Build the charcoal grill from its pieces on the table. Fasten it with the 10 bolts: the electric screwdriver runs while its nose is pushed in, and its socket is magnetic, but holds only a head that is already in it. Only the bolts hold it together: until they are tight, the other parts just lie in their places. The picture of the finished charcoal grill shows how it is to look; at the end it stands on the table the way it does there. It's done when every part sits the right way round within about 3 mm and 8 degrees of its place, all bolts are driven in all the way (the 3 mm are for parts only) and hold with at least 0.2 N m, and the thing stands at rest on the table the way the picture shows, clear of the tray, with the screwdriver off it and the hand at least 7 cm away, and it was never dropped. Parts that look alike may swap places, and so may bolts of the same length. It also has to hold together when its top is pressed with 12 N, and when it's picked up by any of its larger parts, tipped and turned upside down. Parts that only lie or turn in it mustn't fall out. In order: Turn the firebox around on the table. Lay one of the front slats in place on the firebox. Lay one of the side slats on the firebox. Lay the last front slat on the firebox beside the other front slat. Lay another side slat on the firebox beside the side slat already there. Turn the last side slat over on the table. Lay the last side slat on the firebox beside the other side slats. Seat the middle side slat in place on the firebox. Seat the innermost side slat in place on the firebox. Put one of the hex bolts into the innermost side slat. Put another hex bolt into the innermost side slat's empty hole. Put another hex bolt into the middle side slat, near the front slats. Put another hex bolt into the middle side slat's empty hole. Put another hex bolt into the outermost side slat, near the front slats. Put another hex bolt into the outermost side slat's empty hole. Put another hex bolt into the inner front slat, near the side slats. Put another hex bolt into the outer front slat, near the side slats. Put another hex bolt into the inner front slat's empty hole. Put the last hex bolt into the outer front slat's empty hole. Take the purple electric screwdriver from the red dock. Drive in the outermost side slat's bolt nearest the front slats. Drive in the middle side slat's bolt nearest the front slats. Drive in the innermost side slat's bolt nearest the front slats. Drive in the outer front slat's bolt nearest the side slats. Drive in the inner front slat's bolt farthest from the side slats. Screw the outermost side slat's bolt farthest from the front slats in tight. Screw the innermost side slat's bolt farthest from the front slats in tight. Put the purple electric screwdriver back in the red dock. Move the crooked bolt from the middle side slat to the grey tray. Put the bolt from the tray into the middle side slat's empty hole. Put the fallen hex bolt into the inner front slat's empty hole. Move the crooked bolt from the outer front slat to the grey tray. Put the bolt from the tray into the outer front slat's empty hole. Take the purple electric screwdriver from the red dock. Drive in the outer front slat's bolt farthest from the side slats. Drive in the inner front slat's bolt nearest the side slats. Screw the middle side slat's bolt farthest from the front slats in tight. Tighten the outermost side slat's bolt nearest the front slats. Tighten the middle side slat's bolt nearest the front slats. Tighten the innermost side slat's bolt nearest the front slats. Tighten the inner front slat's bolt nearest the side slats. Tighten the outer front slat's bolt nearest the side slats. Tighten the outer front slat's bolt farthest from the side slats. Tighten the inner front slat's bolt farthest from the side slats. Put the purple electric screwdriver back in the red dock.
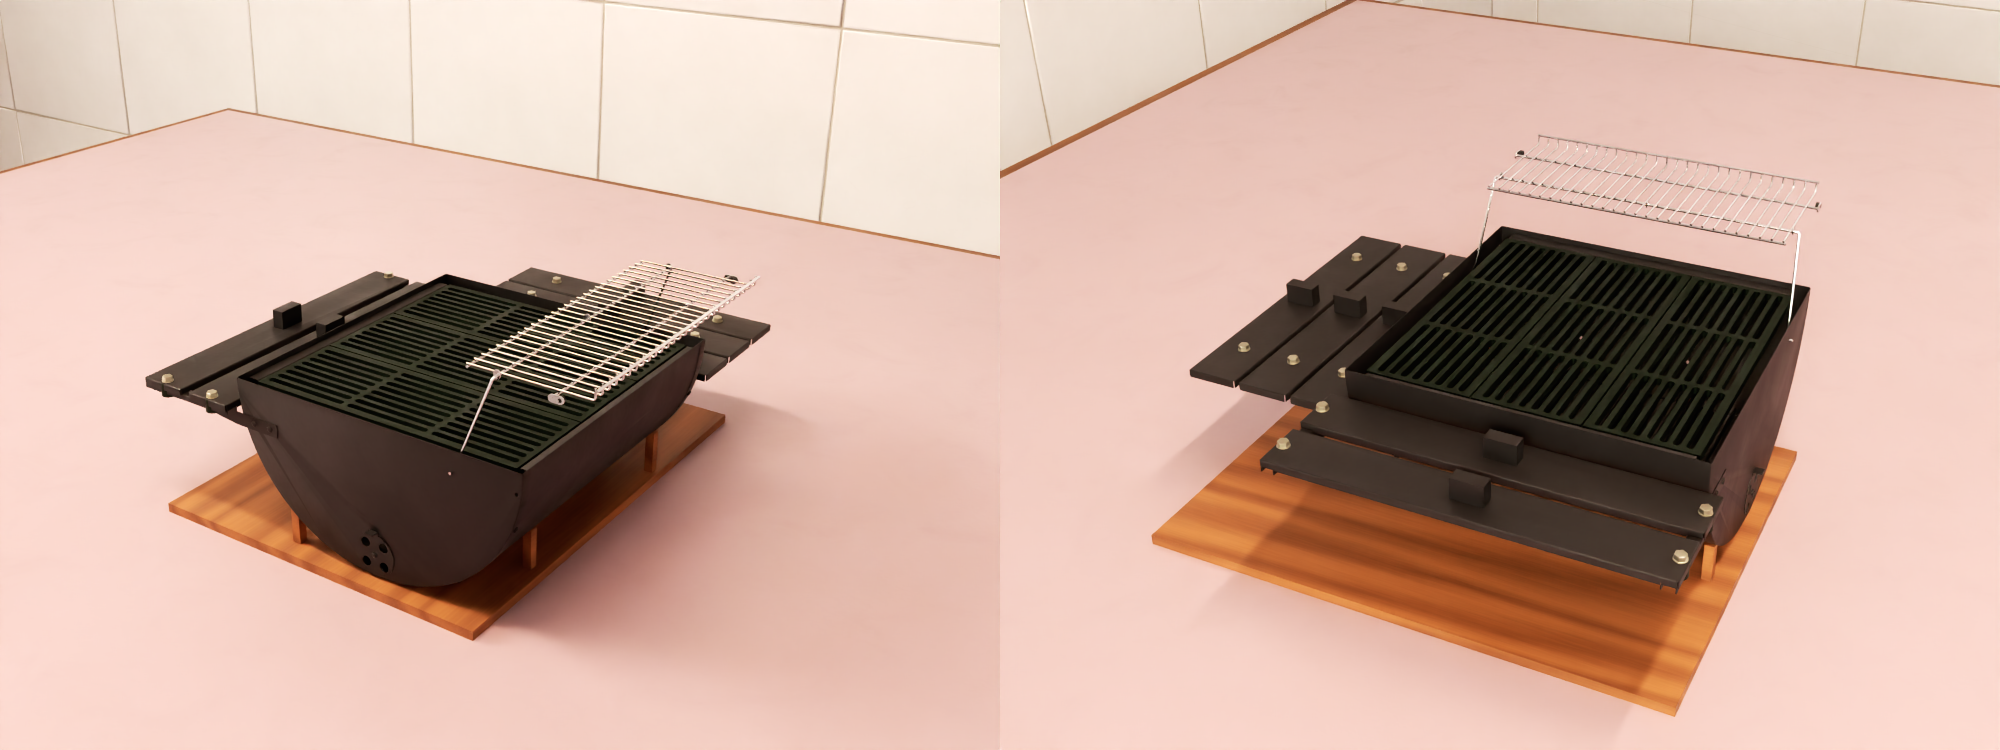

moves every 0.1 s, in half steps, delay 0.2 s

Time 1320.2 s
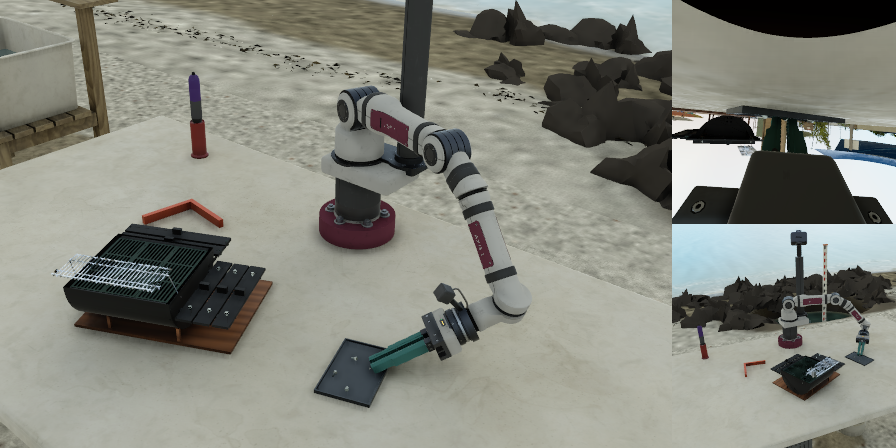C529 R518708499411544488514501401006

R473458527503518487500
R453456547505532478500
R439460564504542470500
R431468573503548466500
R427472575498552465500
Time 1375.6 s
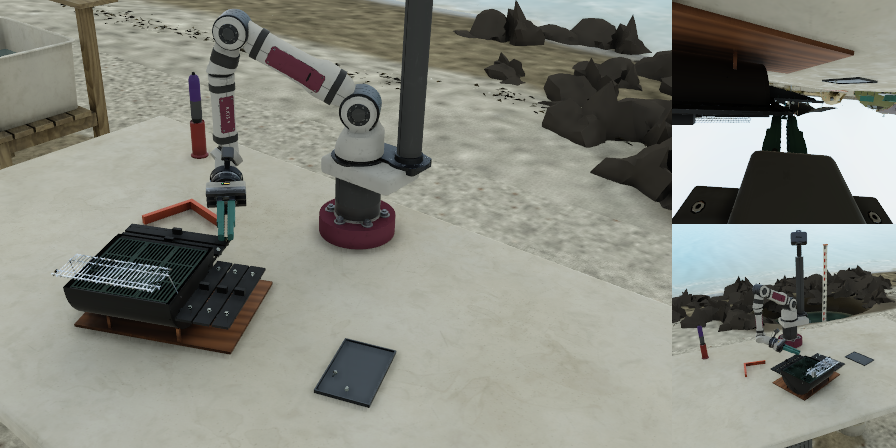C529 R449686567509524403600500509006

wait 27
R500500500503500500500
R500498500504500501500
R500498500506500502500
R498498499507500501500
R500500497
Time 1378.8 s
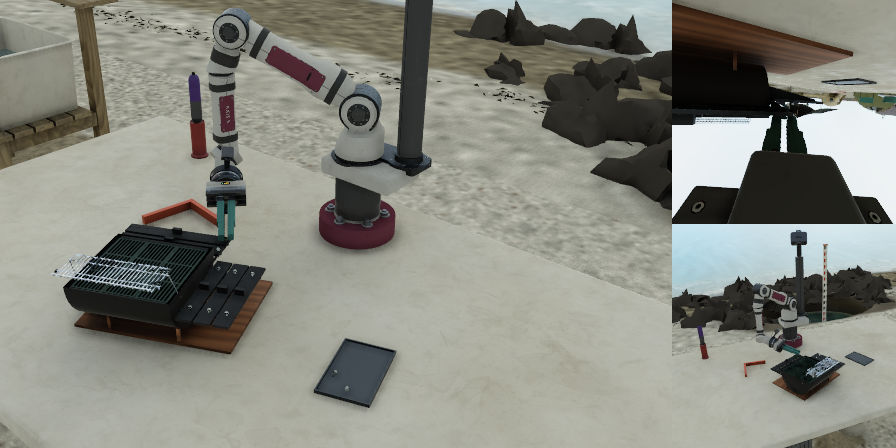C529 R449686567509526404600500509006

hold
R500502500
R500504500
hold
hold
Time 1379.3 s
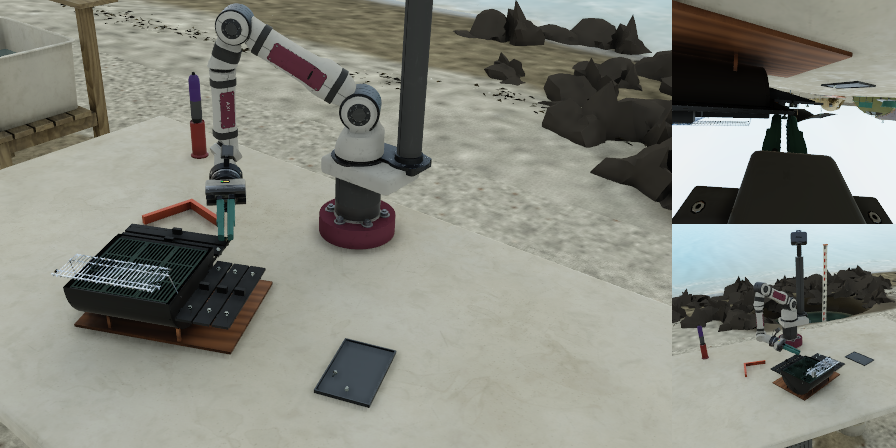C529 R449686566509529405600500510006

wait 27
R500502500502500501500
R500502500503500503500
R500498500502498504500
R500498500502498504500
hold
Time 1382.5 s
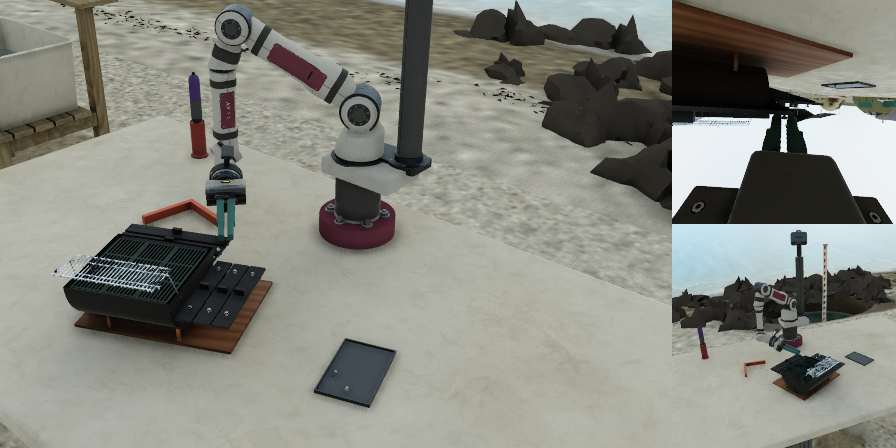C529 R449686566509529405600501510006

R502500501
hold
R500502500
R500506500
hold
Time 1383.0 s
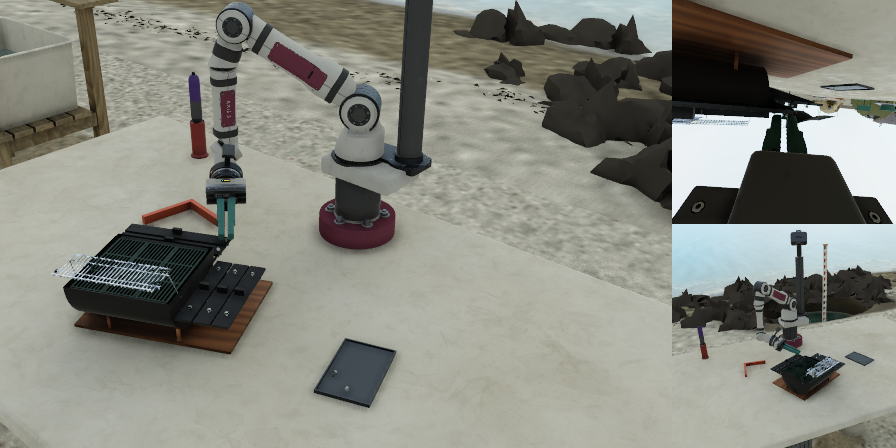C529 R449686566509530405599502510006

hold
hold
hold
hold
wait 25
R500502500500500500503
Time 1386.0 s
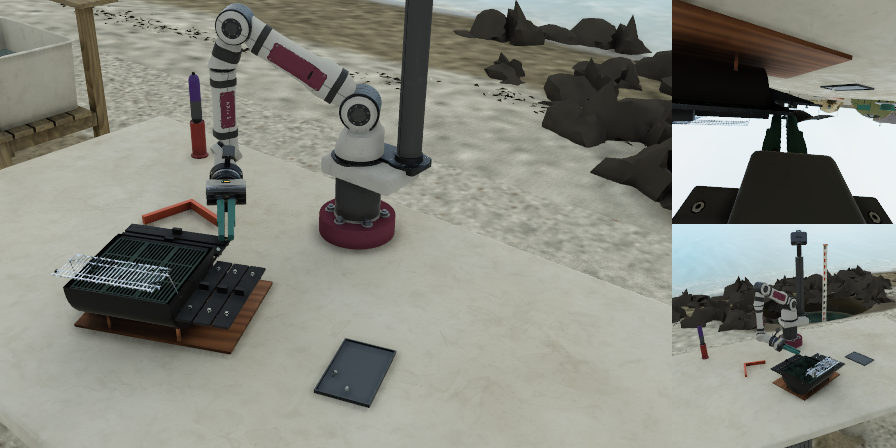C529 R449686566509529405599502510006

hold
R500502500503500500513
hold
R500496500
R500494500
hold
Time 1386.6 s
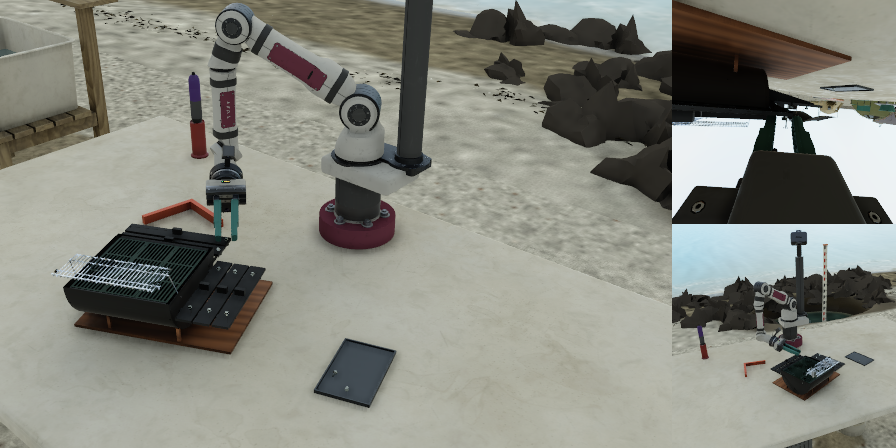C529 R449686566509530405599502510019

R500498500
hold
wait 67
R503492497501498498500
R508478491502494494500
R523476475507484485500
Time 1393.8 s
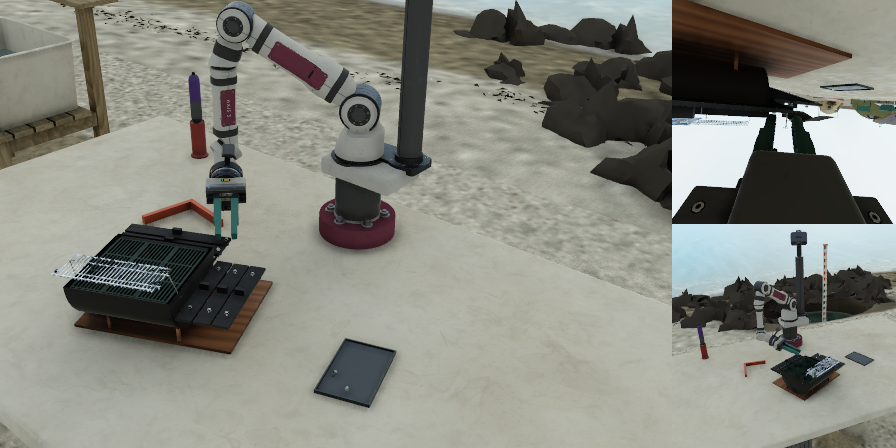C529 R449685566510531405599502511019

R544484453517470470500
R560494438528460461500
R566502430537456458500
R567506428548456464497
R569508427554460472500
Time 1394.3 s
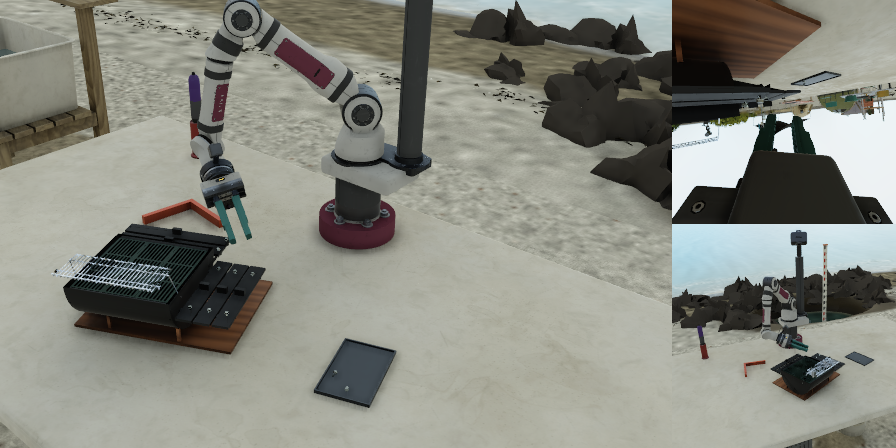C529 R461682553544541420589471534019

R569510427559466482500
R566512427563472490497
R561512426564476501500
R558512424562482513497
R555512421559490523500
